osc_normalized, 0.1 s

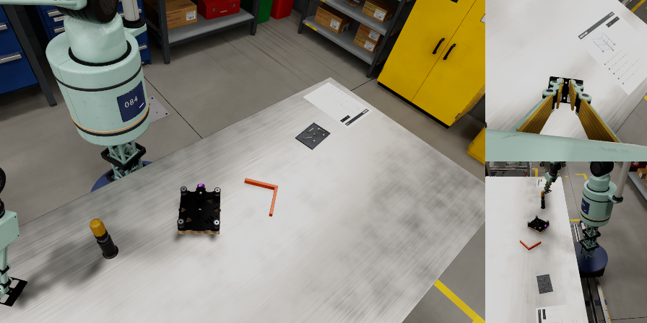R 226 -666 67, 13 -41 -91, -95 -30 0, 17. Base. Camera 876 -629 1011, -26 59 -76, 86 50 9

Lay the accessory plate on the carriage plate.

[-0.001, 0.006, 0.044, 0.000, 0.000, 0.000, 1.00, 0.000, 0.000, 0.000]
